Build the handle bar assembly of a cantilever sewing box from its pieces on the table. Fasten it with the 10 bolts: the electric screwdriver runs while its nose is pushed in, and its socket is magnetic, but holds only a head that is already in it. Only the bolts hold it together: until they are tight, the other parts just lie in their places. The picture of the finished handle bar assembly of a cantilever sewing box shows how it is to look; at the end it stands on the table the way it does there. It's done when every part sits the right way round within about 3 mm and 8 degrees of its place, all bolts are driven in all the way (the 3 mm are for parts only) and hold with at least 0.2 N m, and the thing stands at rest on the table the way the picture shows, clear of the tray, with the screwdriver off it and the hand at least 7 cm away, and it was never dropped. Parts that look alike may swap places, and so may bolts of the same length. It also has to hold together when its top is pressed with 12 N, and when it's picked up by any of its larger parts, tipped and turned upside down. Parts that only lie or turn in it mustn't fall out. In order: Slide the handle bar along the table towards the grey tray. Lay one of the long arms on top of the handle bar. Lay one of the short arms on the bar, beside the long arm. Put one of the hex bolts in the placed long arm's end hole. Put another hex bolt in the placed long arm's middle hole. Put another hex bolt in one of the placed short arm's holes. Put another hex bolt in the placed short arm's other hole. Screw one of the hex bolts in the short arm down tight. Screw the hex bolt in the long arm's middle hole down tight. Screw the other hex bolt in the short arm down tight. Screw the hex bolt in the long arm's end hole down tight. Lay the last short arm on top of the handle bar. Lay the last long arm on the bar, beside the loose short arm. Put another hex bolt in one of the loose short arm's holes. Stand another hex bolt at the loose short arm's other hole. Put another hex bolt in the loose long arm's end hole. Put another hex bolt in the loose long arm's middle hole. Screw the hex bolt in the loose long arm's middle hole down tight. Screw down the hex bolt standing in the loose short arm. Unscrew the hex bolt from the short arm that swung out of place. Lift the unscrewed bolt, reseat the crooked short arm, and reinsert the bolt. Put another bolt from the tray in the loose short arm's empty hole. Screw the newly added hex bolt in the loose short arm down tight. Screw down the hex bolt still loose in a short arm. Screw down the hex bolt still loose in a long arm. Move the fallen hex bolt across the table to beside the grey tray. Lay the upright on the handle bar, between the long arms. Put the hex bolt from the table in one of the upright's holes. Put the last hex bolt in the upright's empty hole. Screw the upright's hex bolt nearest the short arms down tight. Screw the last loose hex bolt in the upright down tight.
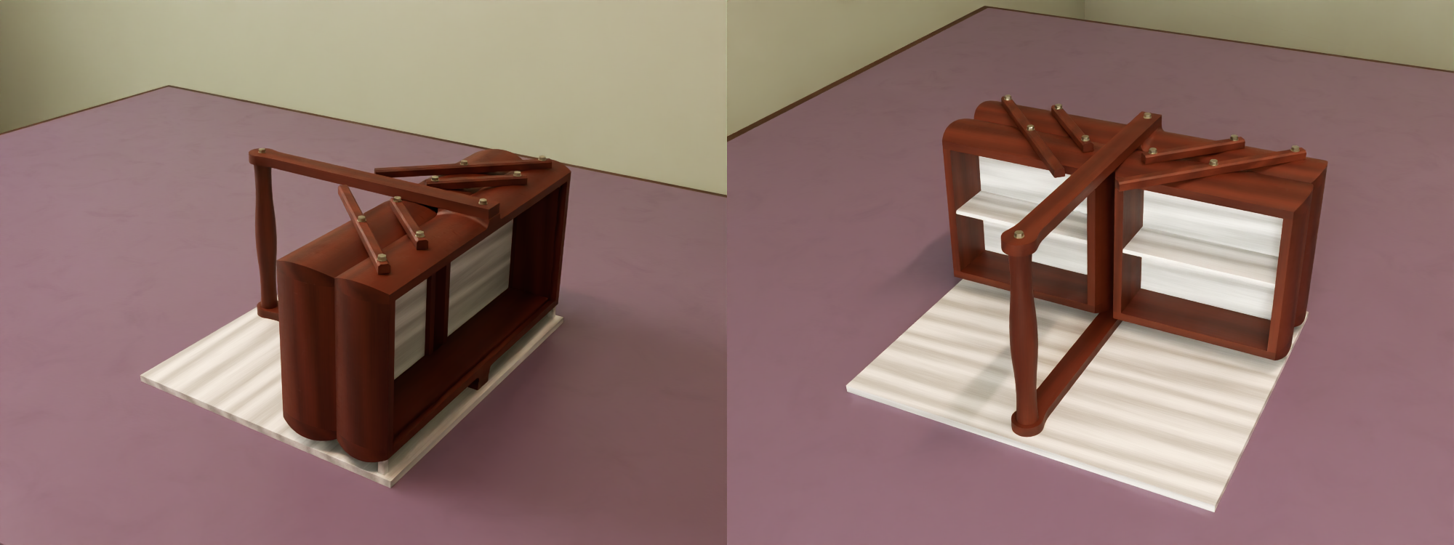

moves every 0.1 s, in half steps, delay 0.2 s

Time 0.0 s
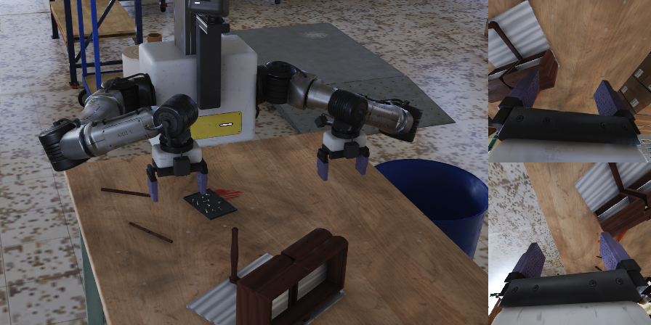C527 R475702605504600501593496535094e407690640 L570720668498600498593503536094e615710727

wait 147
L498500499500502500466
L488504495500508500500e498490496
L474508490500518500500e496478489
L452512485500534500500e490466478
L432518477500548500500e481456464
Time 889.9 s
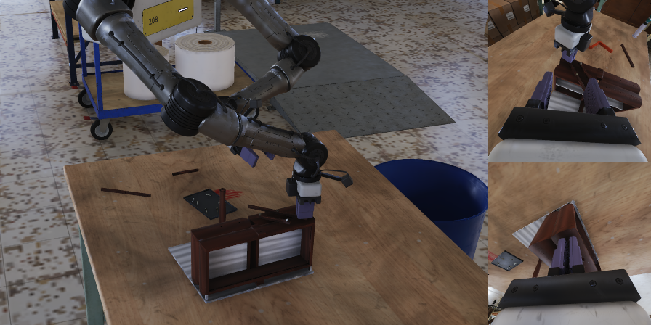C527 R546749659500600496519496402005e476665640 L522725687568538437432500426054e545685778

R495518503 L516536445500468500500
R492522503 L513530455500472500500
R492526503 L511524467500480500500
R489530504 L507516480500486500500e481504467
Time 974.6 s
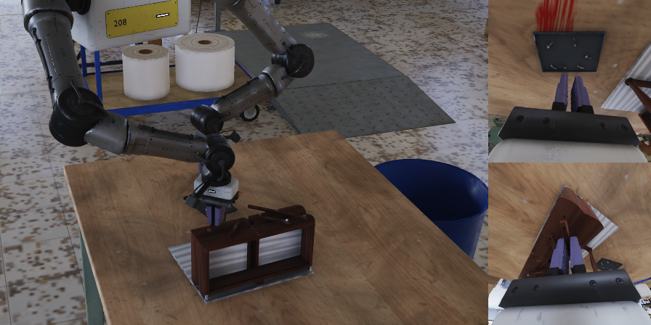C527 R491742643496600502405496530007e417666626 L481764740498600502545503411009e543689786

hold
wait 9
R502508501
R500520503
R502528504500502500500
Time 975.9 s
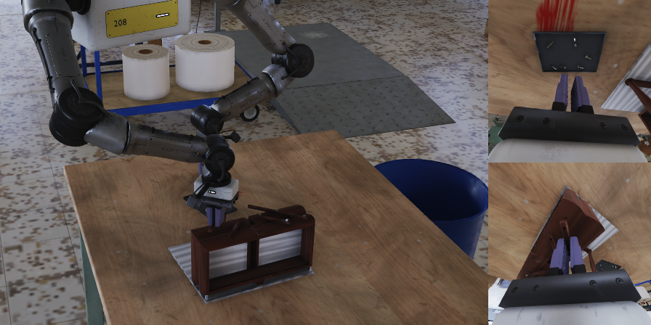C527 R491743642496600501405496530007e417666627 L481764740497600502545503411009e543689786

R500532503
R502528501
R500518500
R500508500
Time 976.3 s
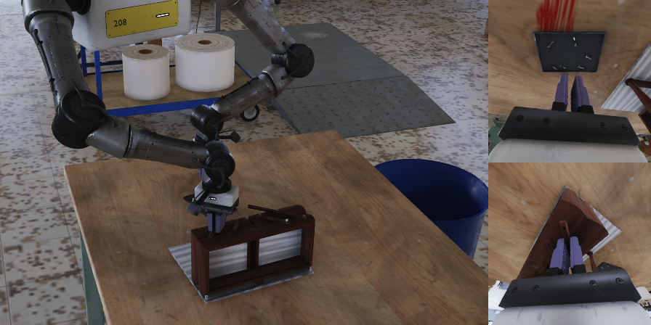C527 R491748643496600501405496530007e418670629 L481764740497600502545503411009e543689786

R498506499
hold
hold
hold
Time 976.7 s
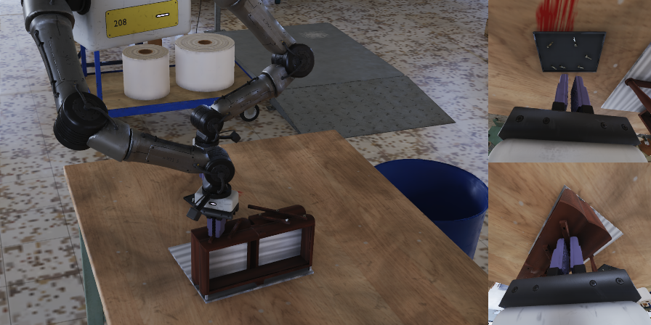C527 R491750643497600502405496530007e418670630 L481764740497600502545503411009e543689786

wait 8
R500504500500500500514
R500504500500500500513
hold
R500502500
L499500502
hold
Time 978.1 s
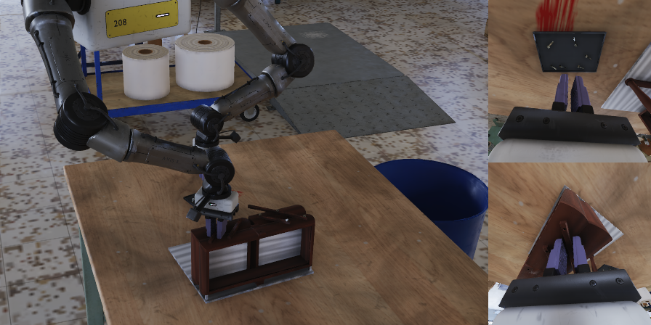C527 R491751643497600502405496530020e418670630 L481764740497600502545503411009e543689786

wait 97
R499498502 L500502500500498500500
R499488502 L501506496500490500500
R498476499 L504510490500478500500
R500460497 L509518481500462500500
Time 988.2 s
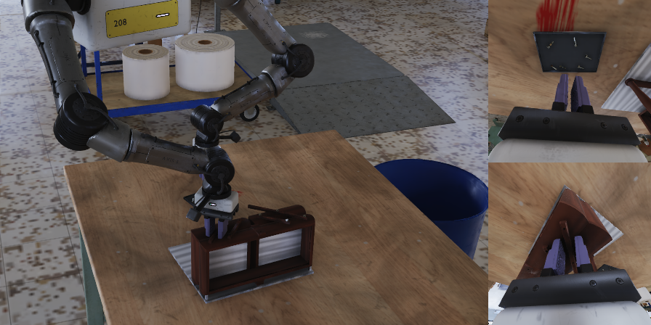C527 R491750643497600502405496530020e418670629 L481764740497600502547503412009e543689786

R501452498 L513524477500448500500
R502460501 L516528476500440500500
R500476500e501482490 L517528475500436500500
R499490502 L517528475500434500500
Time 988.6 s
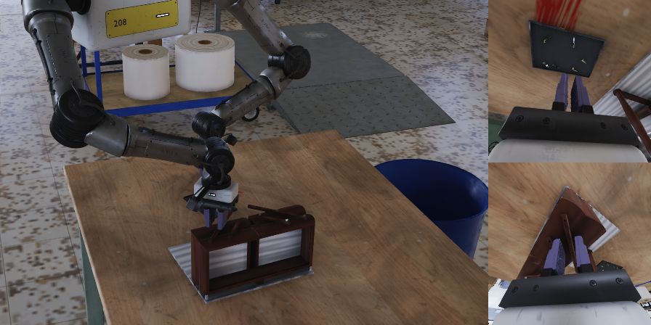C527 R491741643497600501405497530020e416666626 L484770735497600501576503435009e539692788

L517528475500436500500
R500500500 L514528478500440500500
L513524477500444500500e477518499
L513520479500452497500
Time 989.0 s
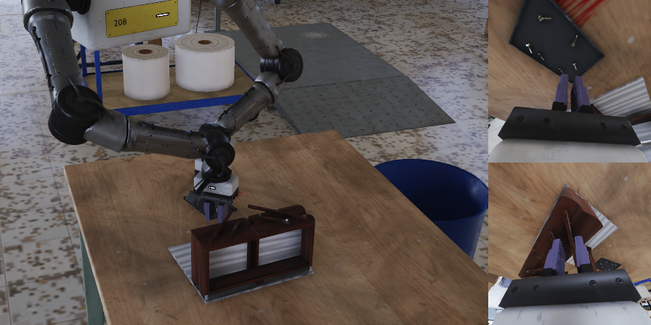C527 R491739643497600502405496530020e417665626 L488776730496600500597503478009e533695789

L510516485498464499500
L507510492500476500500
L504506495500486500500
R500500500 L501502496
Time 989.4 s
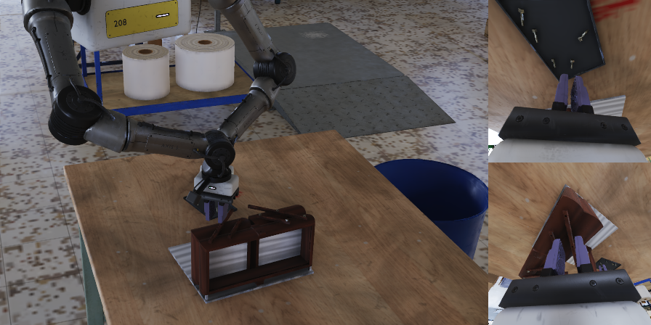C527 R491739643497600502405496530020e417665626 L490779727497600499600503505009e529698789

hold
hold
hold
hold
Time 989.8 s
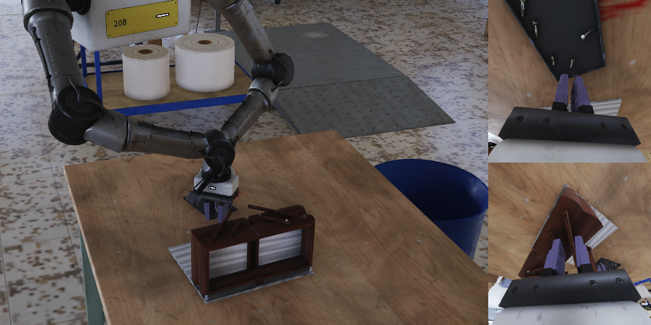C527 R491739643497600502405496530020e417665626 L490780726497600499600503509009e529698789

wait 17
L500504500493498499500
L500508500480498498500
L500512503466496496500
L500516503456496496500
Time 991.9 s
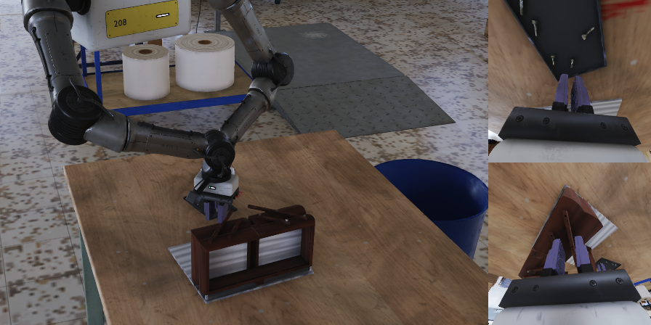C527 R491739643497600502405496530020e417665626 L490780726498600492600503509009e528698792

L500518503460496497500
L500518503470498498500
L502514501
L500508500496500499500
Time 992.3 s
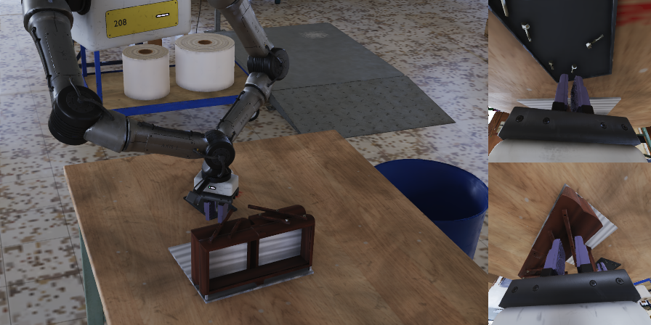C527 R491739643497600502405496530020e417665626 L490784727501593464599503511009e524697801

L501506498
L500506500
hold
L500502500500500500497
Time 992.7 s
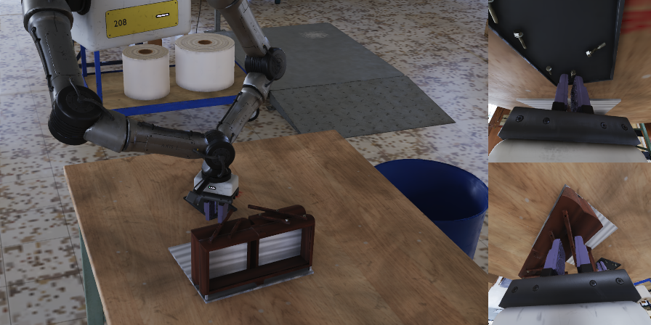C527 R491739643497600502405496530020e417665626 L491785727501593463599503511009e523697802

hold
hold
L500502500500500500506
L501502498500500500497
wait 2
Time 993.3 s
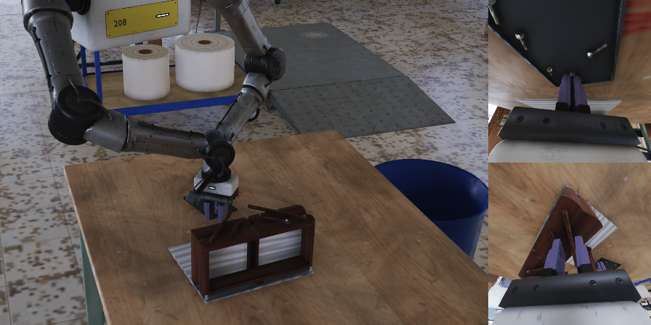C527 R491739643497600502405496530020e417665626 L490785727501593463599503511003e523697802

hold
L500500500500500500506
hold
hold
hold
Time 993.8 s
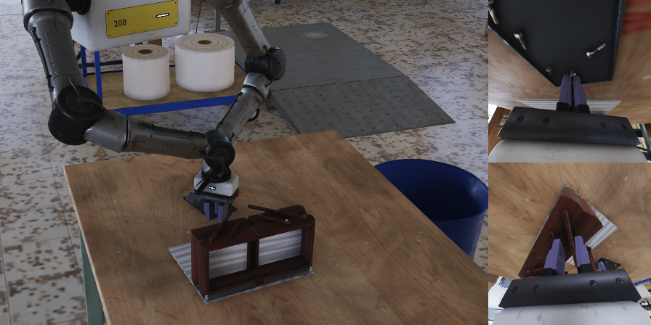C527 R491739643497600502405496530020e417665626 L490785727501593463599503511002e523697802

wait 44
R498502506500496500500 L500490500
R493506520500486500500 L499470502500502497500
R484514542500472500500 L497460497502508491500e517490499
R473522567500456500500 L496464489505520483500
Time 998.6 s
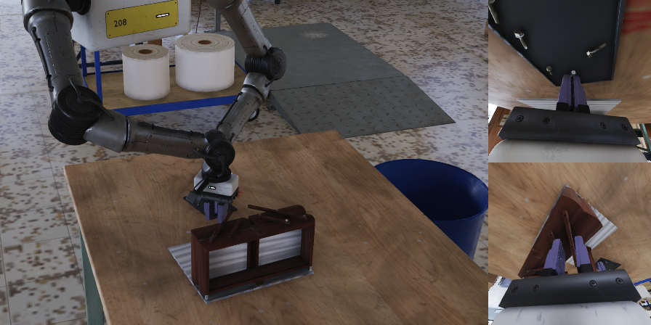C527 R490740645496600501404496526020e416665626 L490783727502593463599503511002e524697802

R465524582502446501500 L496472478505532473500
R464522586502444501500 L491480474508542464500
R468520576500448500500 L490484472512548460500
R475516561500458500500 L492484469510548458500
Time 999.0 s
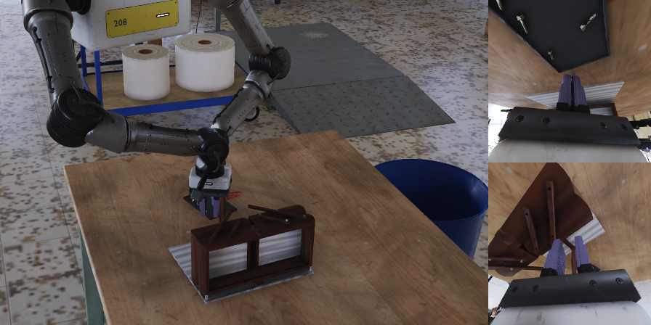C527 R484744658496600500400496494020e416668627 L489776724510593465599487493002e526697797

R483512544500470500500 L494484468510548458500
R488508529502480501500 L492484469510546458500
R492504515502490501500 L490484469510546461500e497512449
R498500506500496500500 L491486471510548461500
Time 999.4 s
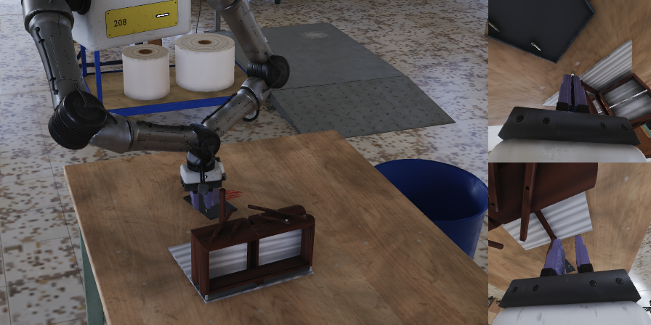C527 R479747670496600499406496466020e417670629 L487773717526590466581460456002e525701787

L494486471509548460500
R500500500 L491486471509546460500
L488484468510546458500
L488484468510546458500e500502449
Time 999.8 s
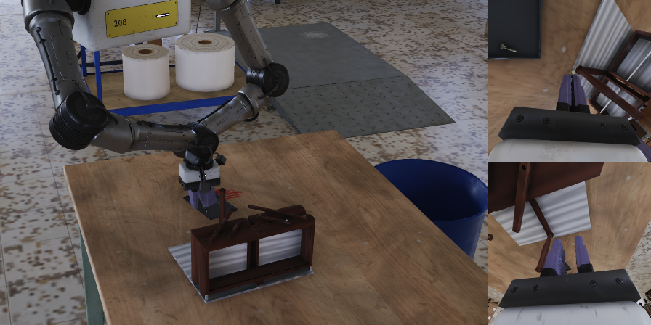C527 R478748671496600499407496463020e417670629 L484770711539583461546445430002e524702777

L488482468510548461500
L488482465510548461500
L487482467509546460500
L485482468509546460500
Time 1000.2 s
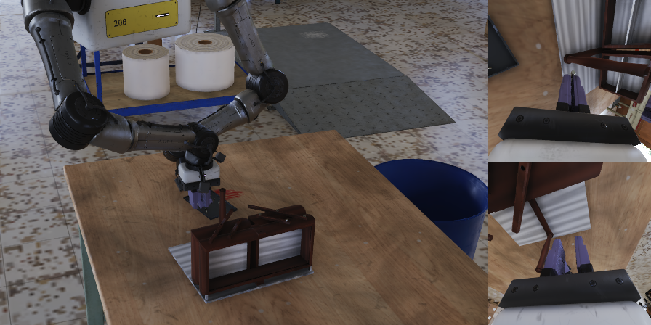C527 R478748671496600499407496463020e417670629 L481766704548571449494445417002e524703766

L487484470510548461500
L488484468512548460500e510488450
L488484468509548460500
L485484468509546460500
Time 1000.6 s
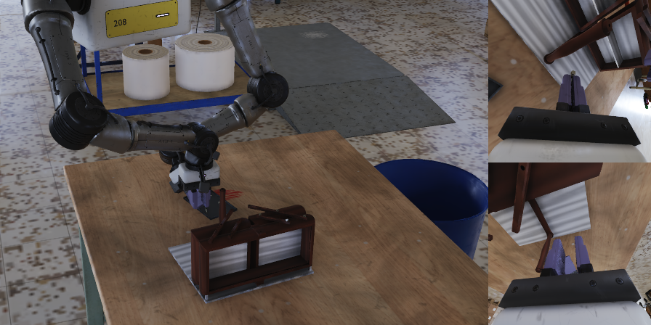C527 R478748671496600499407496463020e417670629 L478764698548562438455457422002e525701757

L485486468510546458500
L484484464510548458500
L490486460510544464500e514474445
L496490459507534474500
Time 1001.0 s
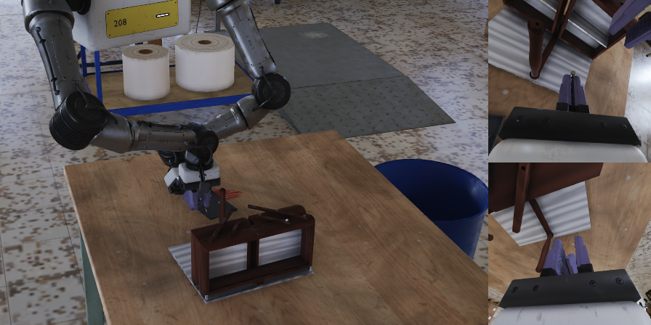C527 R478748671496600499407496463020e417670629 L475760691541552425417486446002e527698746

L504494459503520484500
L510498461502508494500
L511500467501502498500
L510500477
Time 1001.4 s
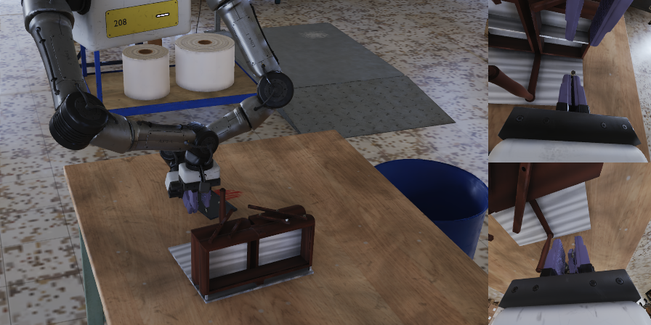C527 R478748671496600499407496463020e417670629 L475759683534549420408500460002e529693738

L505500488
L501500496
hold
hold
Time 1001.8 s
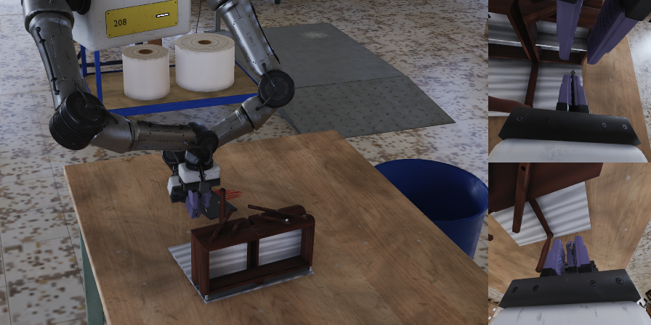C527 R478748671496600499407496463020e417670629 L477759679534550420408500461002e529693737

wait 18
R500502500
R500508503
R500516506
R498522509
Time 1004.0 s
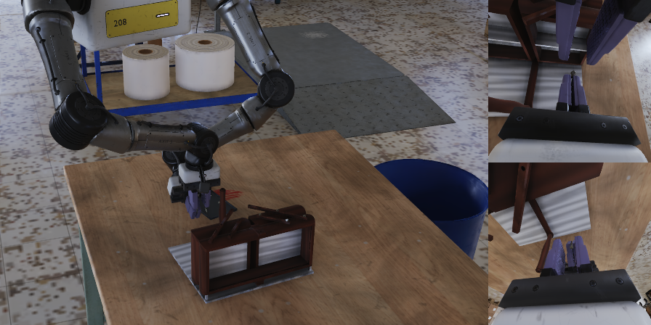C527 R478749671496600499407496463020e417670629 L477759678534550420408500461002e529693737

R496522507
R496516505
R497512503
hold
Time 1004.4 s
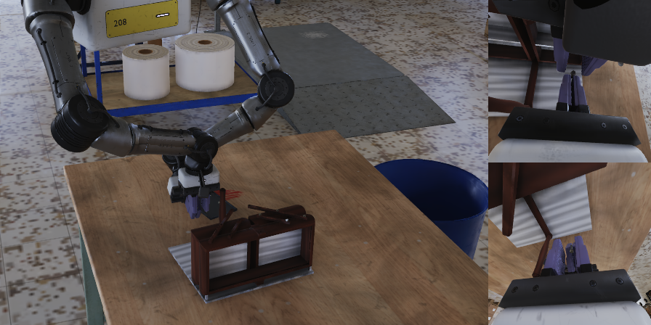C527 R478753673496600499407496463020e417672631 L477759679534550420408500461002e529693737

R500502503
R500500500500500500480
R500500500
hold
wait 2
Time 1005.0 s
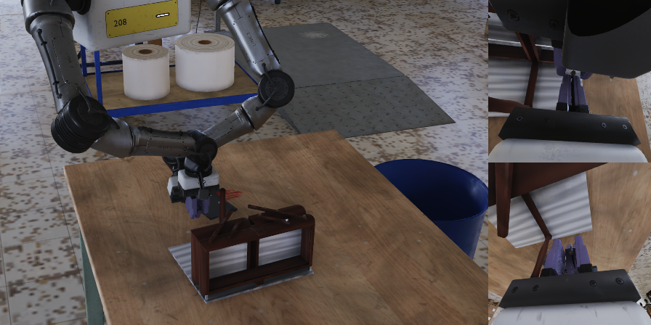C527 R478753673496600499407496463020e417673631 L477759678534550420408500461002e529693737

hold
hold
hold
hold
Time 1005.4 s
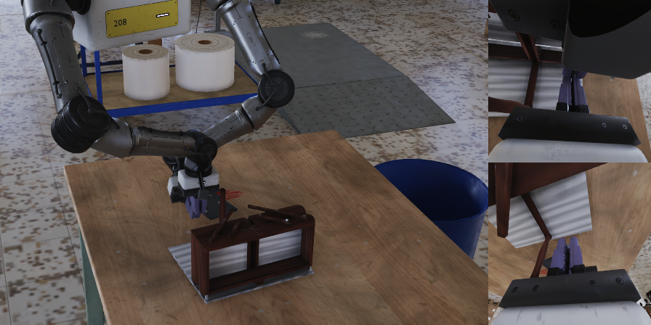C527 R478753673496600499407496463006e417673631 L477759679534550420408500461002e529693737

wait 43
L500500500500500500514
L500500500500500500512
hold
hold
hold
hold
hold
hold
